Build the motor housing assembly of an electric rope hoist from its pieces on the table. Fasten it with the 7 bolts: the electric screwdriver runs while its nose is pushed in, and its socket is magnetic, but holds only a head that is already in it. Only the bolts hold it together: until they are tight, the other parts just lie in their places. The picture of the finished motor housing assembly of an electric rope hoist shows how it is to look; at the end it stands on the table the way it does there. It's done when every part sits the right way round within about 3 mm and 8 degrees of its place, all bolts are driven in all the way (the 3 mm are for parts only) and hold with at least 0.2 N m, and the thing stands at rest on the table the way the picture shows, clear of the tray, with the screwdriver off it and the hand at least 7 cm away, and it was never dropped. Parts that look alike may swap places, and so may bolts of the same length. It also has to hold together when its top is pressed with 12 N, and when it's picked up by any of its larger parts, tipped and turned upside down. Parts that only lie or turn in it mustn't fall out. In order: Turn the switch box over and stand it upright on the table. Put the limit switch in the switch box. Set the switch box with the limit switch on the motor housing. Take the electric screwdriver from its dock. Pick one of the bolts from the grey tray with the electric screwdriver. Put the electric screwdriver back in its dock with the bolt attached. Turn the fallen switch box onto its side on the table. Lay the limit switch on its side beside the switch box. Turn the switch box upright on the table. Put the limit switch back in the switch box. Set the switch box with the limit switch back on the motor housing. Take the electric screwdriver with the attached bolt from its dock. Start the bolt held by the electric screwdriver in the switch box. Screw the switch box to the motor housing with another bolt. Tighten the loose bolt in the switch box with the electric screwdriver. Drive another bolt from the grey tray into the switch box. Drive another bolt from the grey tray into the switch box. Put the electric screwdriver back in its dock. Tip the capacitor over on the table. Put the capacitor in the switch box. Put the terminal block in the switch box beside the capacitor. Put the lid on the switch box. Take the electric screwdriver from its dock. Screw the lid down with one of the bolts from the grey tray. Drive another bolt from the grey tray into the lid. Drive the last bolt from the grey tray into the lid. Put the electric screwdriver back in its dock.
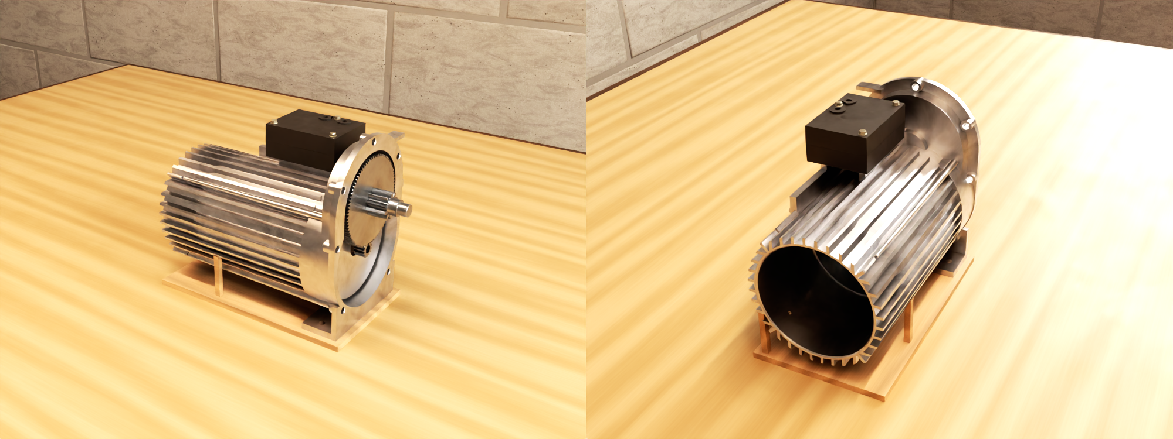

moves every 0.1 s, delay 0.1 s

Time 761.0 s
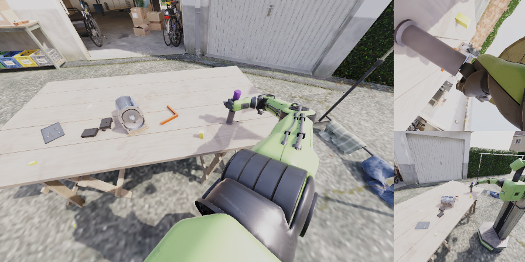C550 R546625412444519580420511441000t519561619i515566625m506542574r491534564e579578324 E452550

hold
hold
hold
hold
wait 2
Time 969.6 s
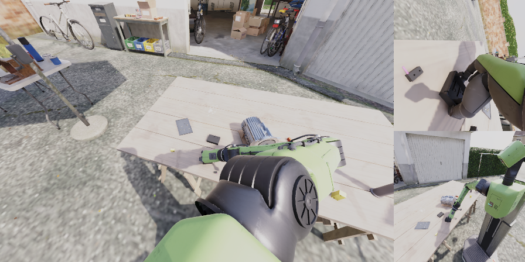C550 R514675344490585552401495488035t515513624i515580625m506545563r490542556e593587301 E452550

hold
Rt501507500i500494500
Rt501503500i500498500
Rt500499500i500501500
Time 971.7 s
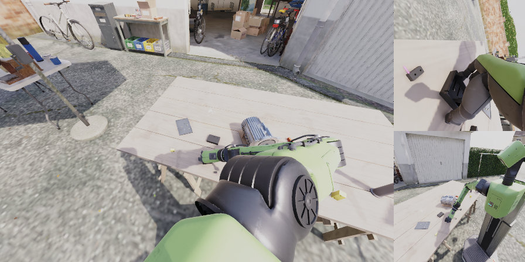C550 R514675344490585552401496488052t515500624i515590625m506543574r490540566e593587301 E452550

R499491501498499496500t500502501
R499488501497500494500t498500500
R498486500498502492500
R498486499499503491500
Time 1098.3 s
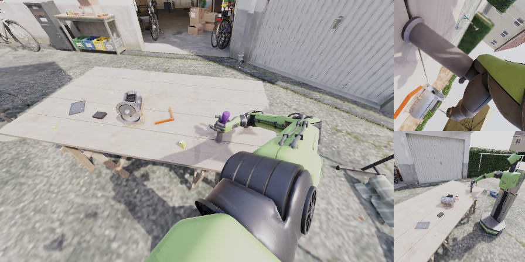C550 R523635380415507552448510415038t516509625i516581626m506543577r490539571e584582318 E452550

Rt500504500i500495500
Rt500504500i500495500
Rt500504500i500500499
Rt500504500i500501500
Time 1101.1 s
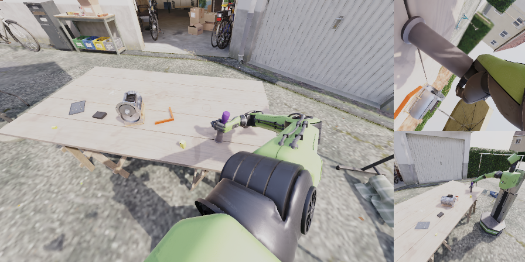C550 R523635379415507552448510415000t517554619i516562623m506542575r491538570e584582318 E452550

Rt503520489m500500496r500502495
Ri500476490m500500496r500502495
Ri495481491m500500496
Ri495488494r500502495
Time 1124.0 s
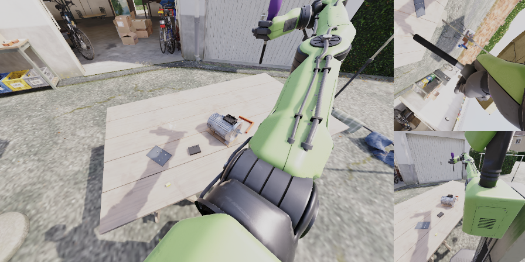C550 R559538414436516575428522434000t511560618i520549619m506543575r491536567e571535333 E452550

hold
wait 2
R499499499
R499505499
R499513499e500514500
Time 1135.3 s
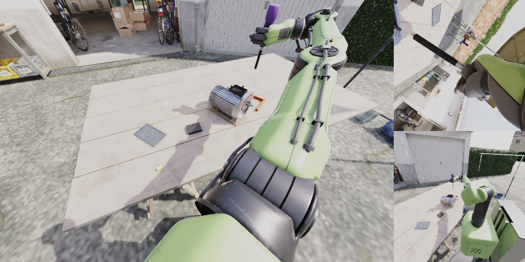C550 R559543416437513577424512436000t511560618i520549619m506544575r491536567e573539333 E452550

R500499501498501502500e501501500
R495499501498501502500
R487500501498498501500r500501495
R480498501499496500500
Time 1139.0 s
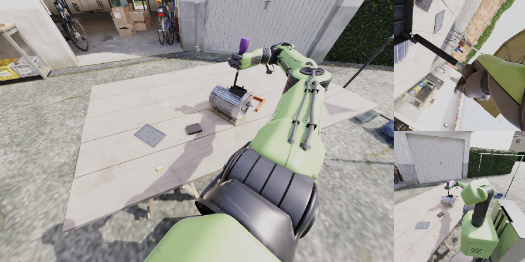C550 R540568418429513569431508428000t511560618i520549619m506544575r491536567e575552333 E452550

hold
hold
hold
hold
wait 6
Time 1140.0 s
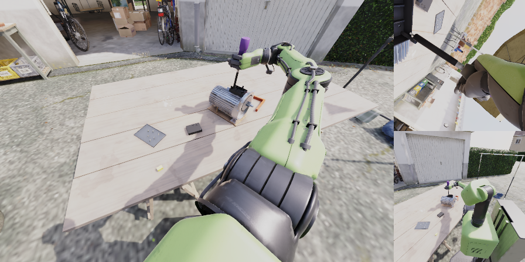C550 R540568418429513569431508428000t511560618i520549619m506544575r491536567e575552333 E452550

R499499499
R499500499500499499500
R500502498
R500503499500500499500
R500505499
R500505499
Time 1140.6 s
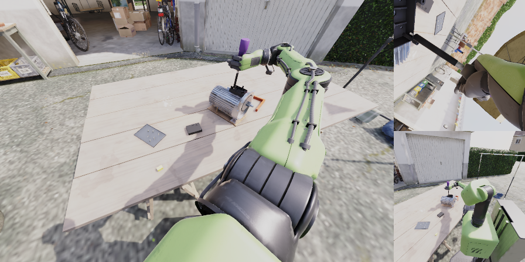C550 R540569418429513569432509427000t511560618i520549619m506544575r491536567e575552333 E452550

R501504499
R500503499
R500502499
hold
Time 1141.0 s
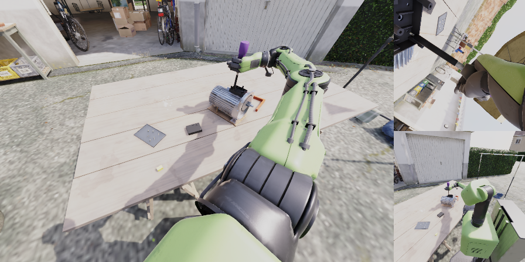C550 R540572418429513569432509428000t511560618i520549619m506544575r491536567e575553333 E452550

hold
hold
hold
hold
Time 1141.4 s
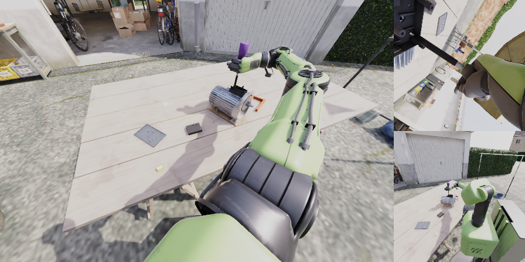C550 R540572418429513569432509428000t511560618i520549619m506544575r491536567e575554333 E452550

hold
hold
hold
hold
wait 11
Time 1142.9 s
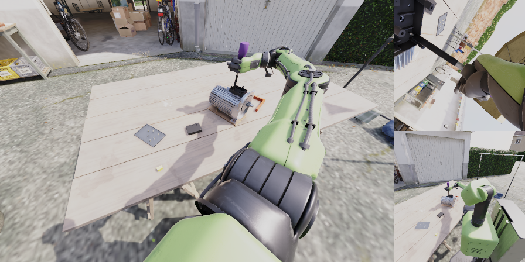C550 R540572418429513569432509428000t511560618i520549619m506544575r491536567e575554333 E452550

hold
hold
hold
hold
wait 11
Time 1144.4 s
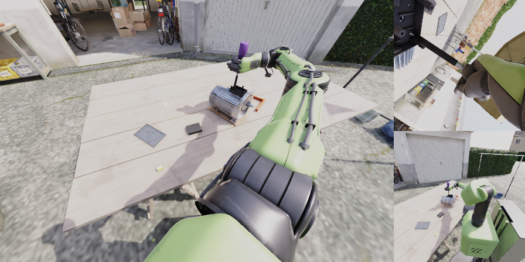C550 R540572418429513569432509428000t511560618i520549619m506544575r491536567e575554333 E452550

hold
hold
hold
hold
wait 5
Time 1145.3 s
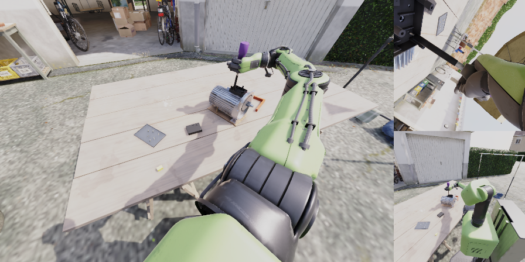C550 R540572418429513569432509428000t511560618i520549619m506544575r491536567e575554333 E452550

hold
hold
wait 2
R499500499
R498500499
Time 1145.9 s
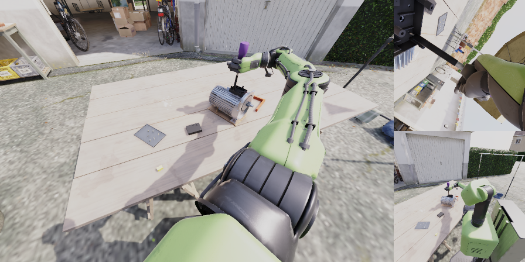C550 R540572418429513569432509428000t511560618i520549619m506544575r491536567e575554333 E452550

hold
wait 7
R500499499
R500501499
R500502499
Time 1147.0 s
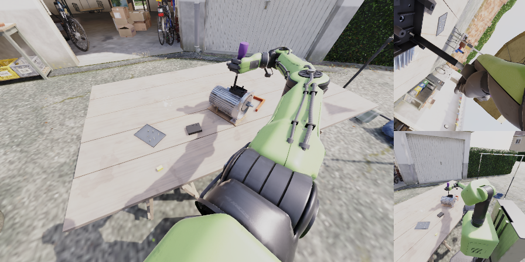C550 R539572418429513569432509427000t511560618i520549619m506544575r491536567e575554333 E452550

R499502499
R499502499
hold
hold
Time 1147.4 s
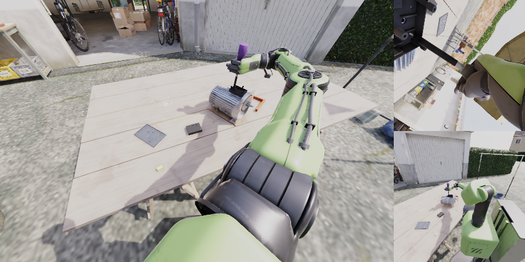C550 R539573418429513569432509427000t511560618i520549619m506544575r491536567e575554333 E452550

R500501500500500500500
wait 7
R500499500
R500497500
R500496500
hold
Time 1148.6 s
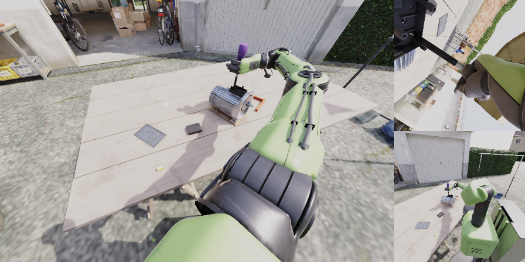C550 R539573418429513569432509427000t511560618i520549619m506544575r491536567e575554333 E452550

hold
hold
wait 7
R499500499
R499501499
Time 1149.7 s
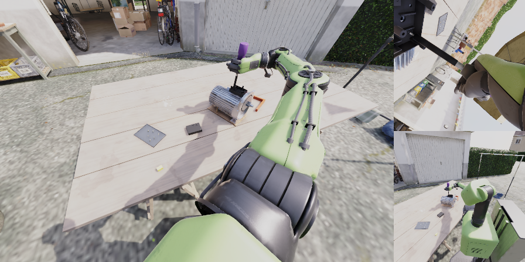C550 R539573418429513569432509427000t511560618i520549619m506544575r491536567e575554333 E452550

R500502499
R500502499
hold
hold
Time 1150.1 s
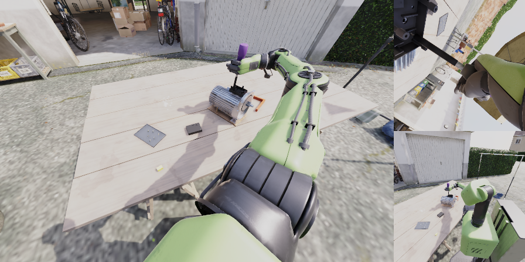C550 R539574418429513569432509427000t511560618i520549619m506544575r491536567e575554333 E452550

hold
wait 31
R500501499
R500503500
hold
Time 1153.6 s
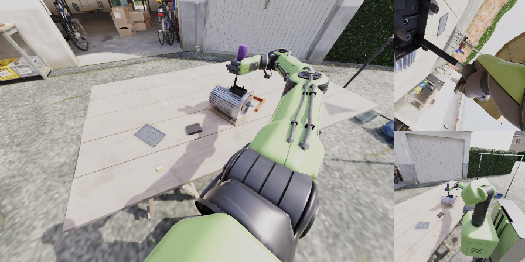C550 R539574418429513569432509428000t511560618i520549619m506544575r491536567e575555333 E452550

hold
R500501500500500500500
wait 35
R500501501
R500502501500501500500
R500504501
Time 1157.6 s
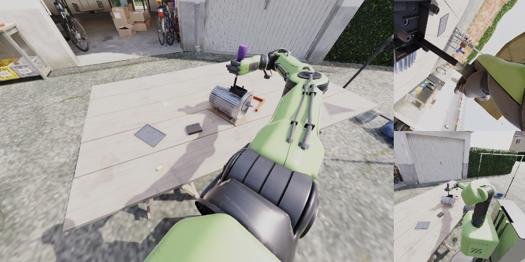C550 R539574418429513569431509428000t511560618i520549619m506544575r491536567e575555333 E452550

R500506501
R500506501
hold
hold
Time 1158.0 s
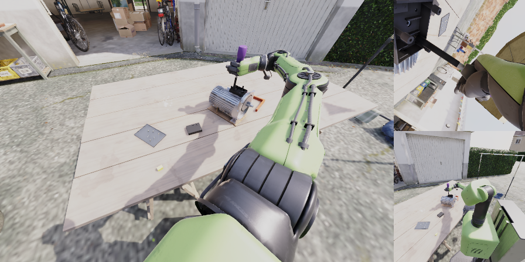C550 R539575418430514570431509428000t511560618i520549619m506544575r491536567e575555333 E452550

R500503502501500501500
Rr500502495
hold
R501501500
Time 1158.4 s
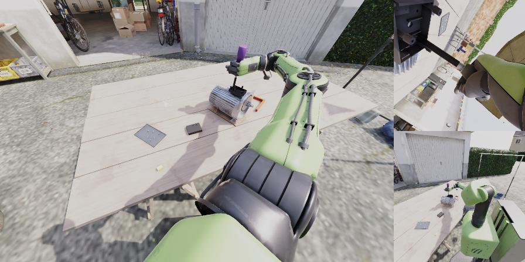C550 R539576419430514570430509429000t511560618i520549619m506544575r491536566e575555333 E452550

R501497499501499500500
R500496499
hold
R500497499
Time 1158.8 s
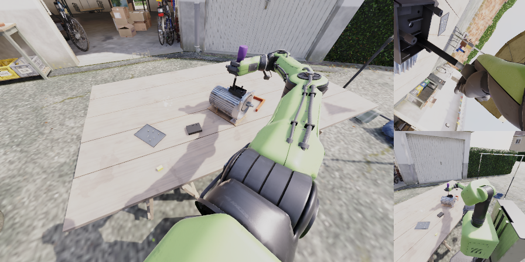C550 R539575418430513570431508428000t511560618i520549619m506544575r491536566e575555333 E452550

R500497498
hold
hold
hold
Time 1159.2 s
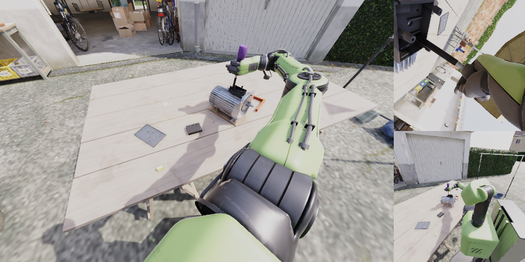C550 R539575418429513570431508428000t511560618i520549619m506544575r491536566e575555333 E452550

hold
hold
hold
hold
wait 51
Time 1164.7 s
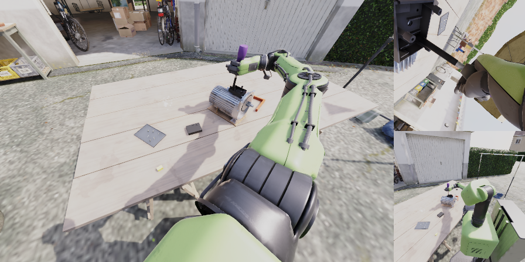C550 R539575418429513570431508428000t511560618i520549619m506544575r491536566e575555333 E452550

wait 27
R500498499500499499500
R500497498
R501496498
R500496498
hold
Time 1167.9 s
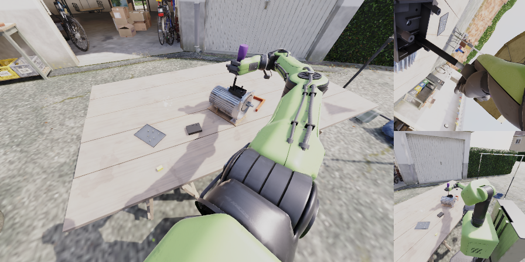C550 R539574418429513569431509428000t511560618i520549619m506544575r491536566e575555333 E452550

R500497499
R500495499
R500494499
R500494499
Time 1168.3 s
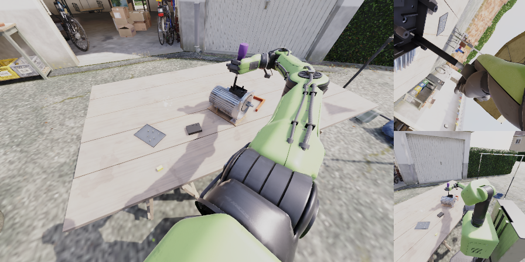C550 R539573418429513569432509428000t511560618i520549619m506544575r491536566e575554333 E452550

R500495499
R500496499
hold
hold
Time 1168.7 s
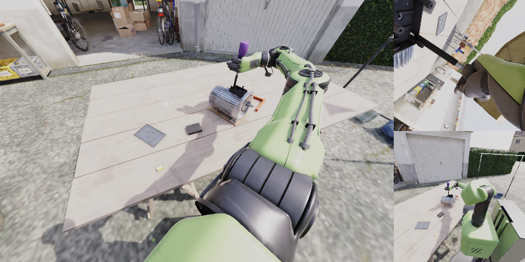C550 R539571418429513569432509428000t511560618i520549619m506544575r491536566e575553333 E452550

hold
hold
hold
hold
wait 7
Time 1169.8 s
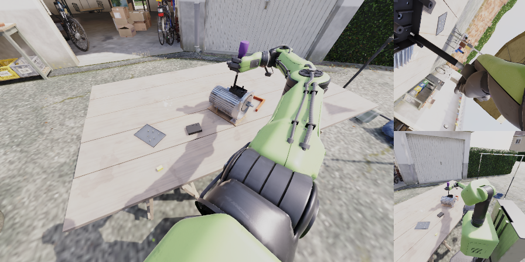C550 R539571418429513569432509428000t511560618i520549619m506544575r491536566e575553333 E452550

hold
hold
hold
hold
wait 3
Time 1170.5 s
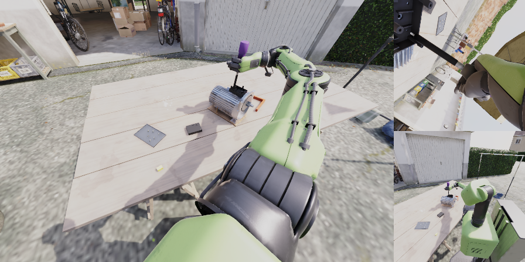C550 R539571418429513569432509428000t511560618i520549619m506544575r491536566e575553333 E452550

hold
hold
hold
hold
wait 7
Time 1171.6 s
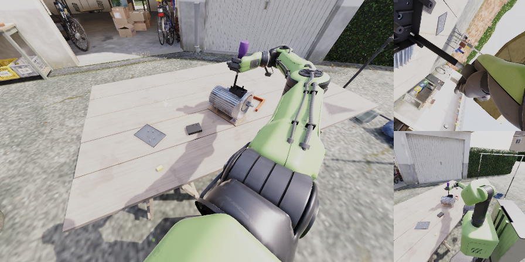C550 R539571418429513569432509428000t511560618i520549619m506544575r491536566e575553333 E452550

hold
hold
hold
hold
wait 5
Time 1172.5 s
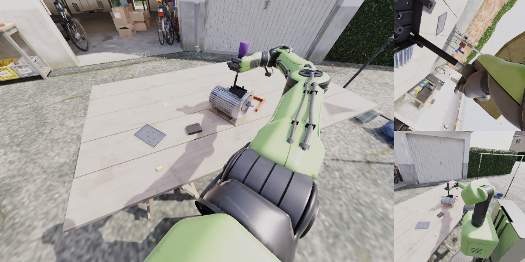C550 R539571418429513569432509428000t511560618i520549619m506544575r491536566e575553333 E452550

hold
hold
hold
hold
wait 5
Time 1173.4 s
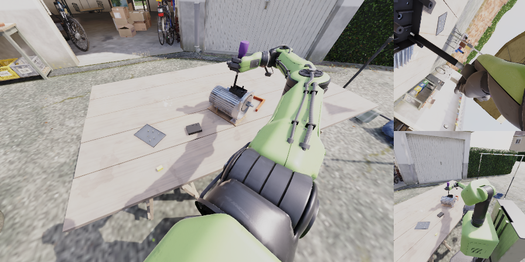C550 R539571418429513569432509428000t511560618i520549619m506544575r491536566e575553333 E452550

hold
hold
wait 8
R499501499500500500500
R499503499
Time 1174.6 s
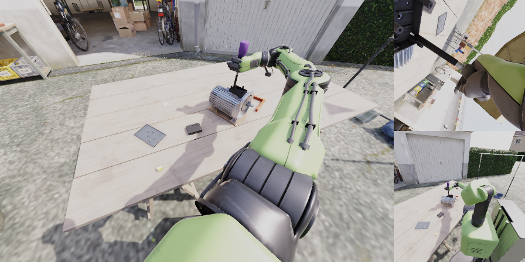C550 R539571418429513569432509428000t511560618i520549619m506544575r491536566e575553333 E452550

R500502499
hold
hold
hold
hold
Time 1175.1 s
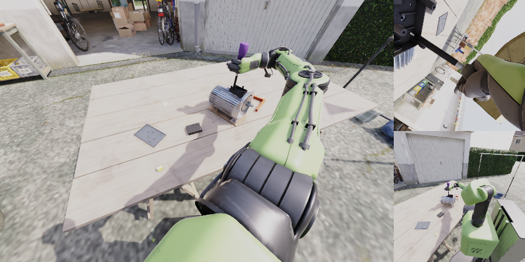C550 R539572418429512569432509428000t511560618i520549619m506544575r491536566e575554333 E452550

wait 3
R499499499
R499500499
R499502499
R499503499
R500502499
R500502500
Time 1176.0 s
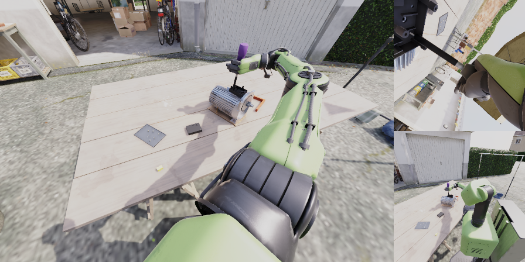C550 R539573418429512569432509427000t511560618i520549619m506544575r491536566e575554333 E452550

hold
hold
R499498499500500500500
hold
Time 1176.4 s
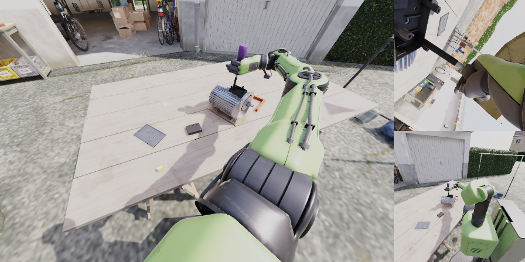C550 R539574418429512569432509428000t511560618i520549619m506544575r491536566e575555333 E452550

hold
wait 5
R500500499
R500502500
R500502500
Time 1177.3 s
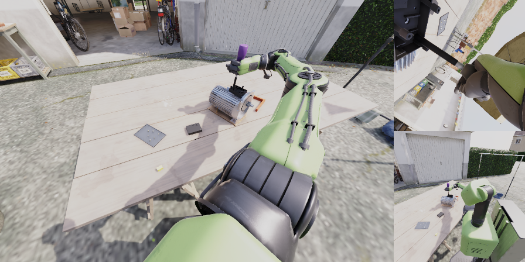C550 R539574418429512569432509428000t511560618i520549619m506544575r491536566e575555333 E452550

hold
hold
hold
R500502500
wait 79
R501502500
R502502500
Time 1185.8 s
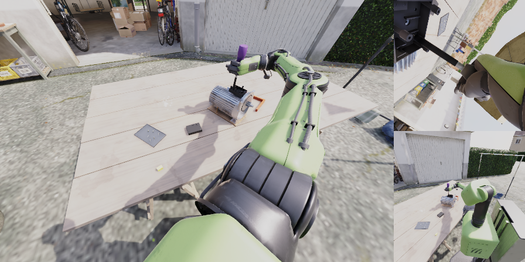C550 R539574418429513569431509428000t511560618i520549619m506544575r491536566e575555333 E452550

hold
hold
hold
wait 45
R500501501
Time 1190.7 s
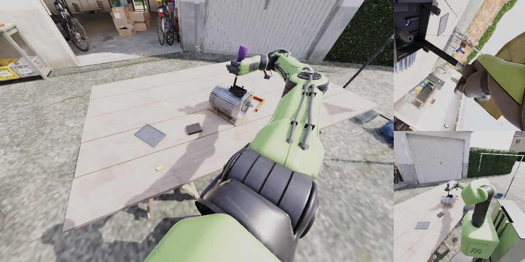C550 R540574418429513569431509428000t511560618i520549619m506544575r491536566e575555333 E452550

R499499501e500502500
R499498501
hold
hold
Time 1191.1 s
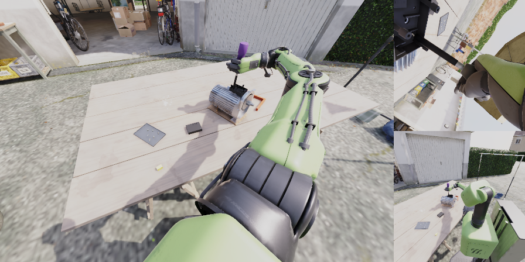C550 R539573418429513569431509428000t511560618i520549619m506544575r491536566e575554333 E452550

hold
hold
hold
hold
R500499499
hold
R500499499
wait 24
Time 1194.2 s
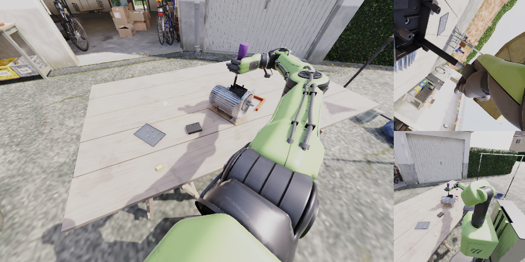C550 R539573418429512569432509428000t511560618i520549619m506544575r491536566e575554333 E452550

hold
hold
hold
hold
hold
hold
R500499499
R501498499
hold
R500498499
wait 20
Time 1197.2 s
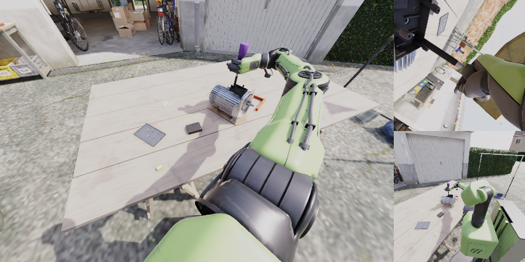C550 R540573418429512569432509428000t511560618i520549619m506544575r491536566e575554333 E452550

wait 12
R500499499
R500500499
R500501499
hold
hold
hold
R499501499
hold
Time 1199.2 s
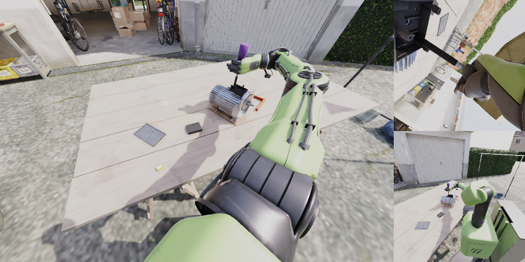C550 R540573418429512569432509428000t511560618i520549619m506544575r491536566e575554333 E452550

hold
hold
hold
hold
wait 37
